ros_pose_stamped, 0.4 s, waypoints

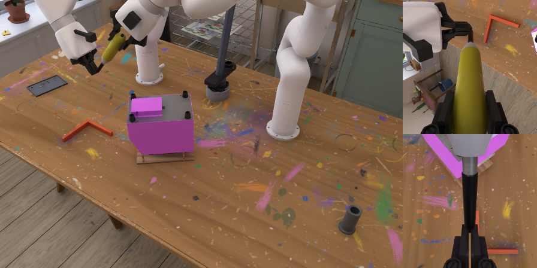R 425 -256 267, 0 57 -82, 100 0 0, 2. L 424 -100 416, 28 -60 -75, -11 75 -65, 33. Camera 1132 648 928, -63 -41 -66, -55 84 1
right_pose: {position: {x: 0.4252, y: -0.2565, z: 0.2666}, orientation: {x: -0.674, y: -0.675, z: -0.212, w: 0.211}}
right_gripper: {position: 0.0018}
left_pose: {position: {x: 0.4236, y: -0.0996, z: 0.4160}, orientation: {x: -0.102, y: 0.930, z: -0.335, w: 0.112}}
left_gripper: {position: 0.0332}

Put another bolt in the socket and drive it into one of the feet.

right_pose: {position: {x: 0.4253, y: -0.2562, z: 0.2669}, orientation: {x: -0.674, y: -0.675, z: -0.212, w: 0.212}}
right_gripper: {position: 0.0000}
left_pose: {position: {x: 0.4232, y: -0.0999, z: 0.4168}, orientation: {x: -0.081, y: 0.930, z: -0.339, w: 0.119}}
left_gripper: {position: 0.0000}
